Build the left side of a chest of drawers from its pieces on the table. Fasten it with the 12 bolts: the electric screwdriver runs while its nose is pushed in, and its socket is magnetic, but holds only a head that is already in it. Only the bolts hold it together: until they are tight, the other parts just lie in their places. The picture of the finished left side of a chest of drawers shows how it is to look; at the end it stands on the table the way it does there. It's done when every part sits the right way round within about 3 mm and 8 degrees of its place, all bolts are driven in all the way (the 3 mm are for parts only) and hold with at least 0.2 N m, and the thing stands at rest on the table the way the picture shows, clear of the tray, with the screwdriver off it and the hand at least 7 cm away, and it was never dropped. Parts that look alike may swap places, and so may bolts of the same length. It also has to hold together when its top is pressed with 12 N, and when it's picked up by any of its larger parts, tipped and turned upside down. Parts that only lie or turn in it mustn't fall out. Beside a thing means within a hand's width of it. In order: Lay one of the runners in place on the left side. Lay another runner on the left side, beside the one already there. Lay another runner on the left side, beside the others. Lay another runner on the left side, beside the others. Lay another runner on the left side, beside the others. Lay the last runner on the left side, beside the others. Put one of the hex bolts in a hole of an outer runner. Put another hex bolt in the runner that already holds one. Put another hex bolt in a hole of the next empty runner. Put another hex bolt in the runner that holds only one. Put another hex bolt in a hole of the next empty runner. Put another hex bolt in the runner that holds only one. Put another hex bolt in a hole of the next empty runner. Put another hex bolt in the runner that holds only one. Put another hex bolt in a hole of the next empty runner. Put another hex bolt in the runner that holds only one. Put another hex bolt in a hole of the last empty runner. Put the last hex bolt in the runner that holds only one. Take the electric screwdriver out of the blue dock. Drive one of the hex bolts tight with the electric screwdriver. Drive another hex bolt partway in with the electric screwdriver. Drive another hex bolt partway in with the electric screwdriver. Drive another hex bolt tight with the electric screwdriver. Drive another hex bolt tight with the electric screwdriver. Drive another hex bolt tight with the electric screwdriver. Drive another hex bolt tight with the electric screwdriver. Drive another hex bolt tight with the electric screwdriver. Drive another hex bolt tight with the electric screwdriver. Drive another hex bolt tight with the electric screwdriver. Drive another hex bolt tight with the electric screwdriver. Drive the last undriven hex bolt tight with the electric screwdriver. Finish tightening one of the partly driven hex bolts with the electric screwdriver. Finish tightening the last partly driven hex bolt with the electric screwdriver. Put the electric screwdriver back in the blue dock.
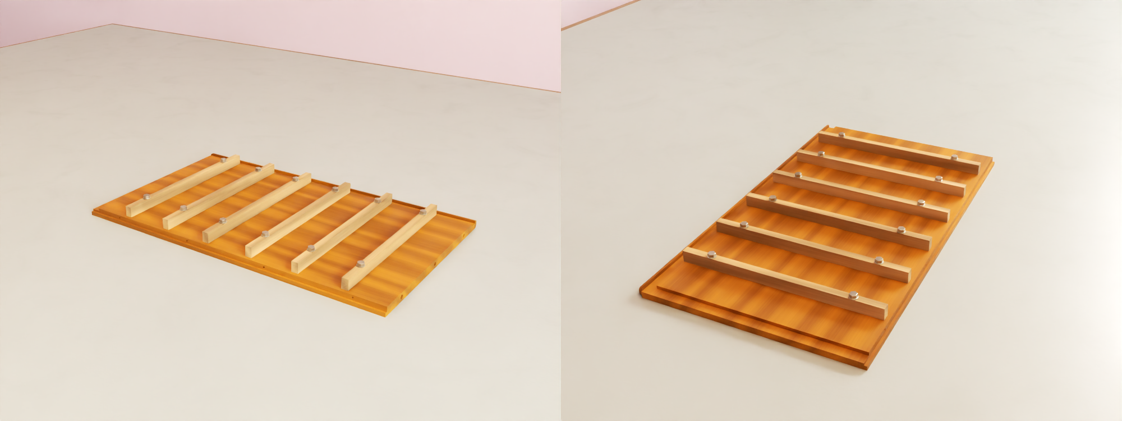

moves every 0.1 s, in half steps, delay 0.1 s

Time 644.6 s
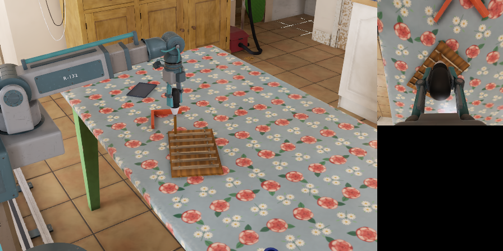C530 R481688625500600500569500572036e459633615

hold
hold
hold
hold
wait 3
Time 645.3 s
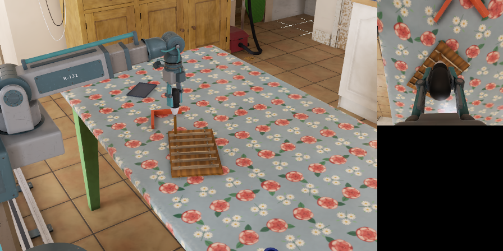C530 R481688625500600500569500572036e459633615

hold
hold
hold
hold
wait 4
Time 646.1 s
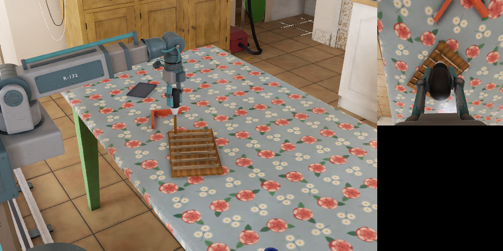C530 R481688625500600500569500572036e459633615

hold
hold
hold
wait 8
R502504501
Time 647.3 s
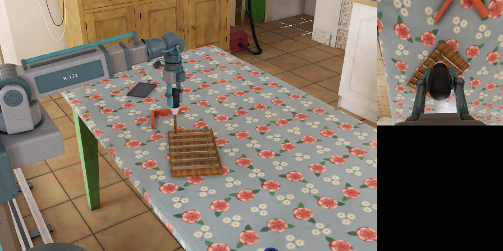C530 R481688625500600500569500572036e459633615

hold
hold
hold
hold
hold
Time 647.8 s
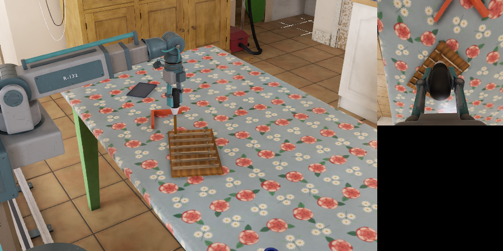C530 R481688625500600499569501572036e459633615

hold
hold
hold
hold
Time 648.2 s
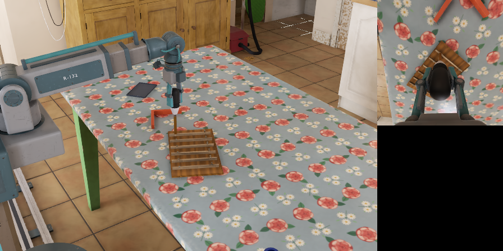C530 R481688625500600499569501572036e459633615

hold
hold
hold
hold
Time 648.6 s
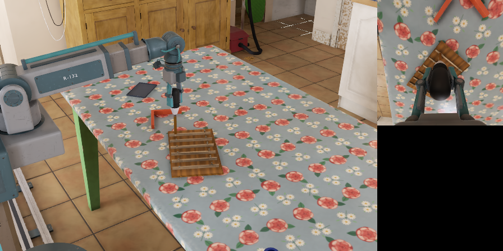C530 R481688625500600499569501572036e459633615

hold
hold
hold
hold
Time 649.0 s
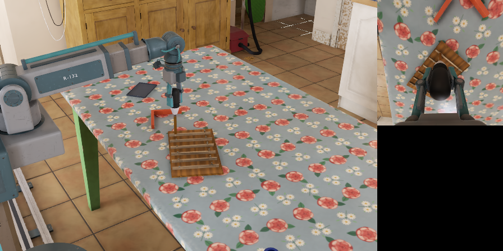C530 R481688625500600499569501572036e459633615

hold
hold
hold
hold
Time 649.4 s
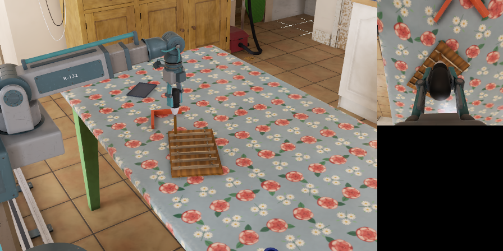C530 R481688625500600499569501572036e459633615

hold
hold
hold
hold
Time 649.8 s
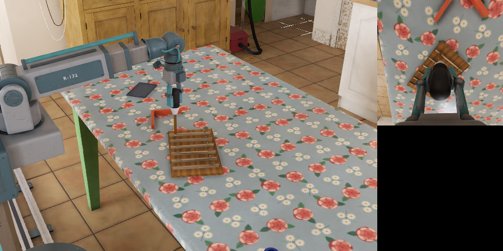C530 R481688625500600499569501572036e459633615

hold
hold
hold
hold
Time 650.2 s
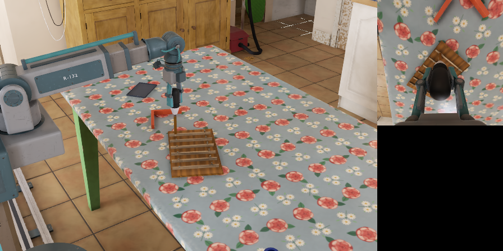C530 R481688625500600499569501572036e459633615

hold
hold
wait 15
R504502498502500501500
R506500495505500503500
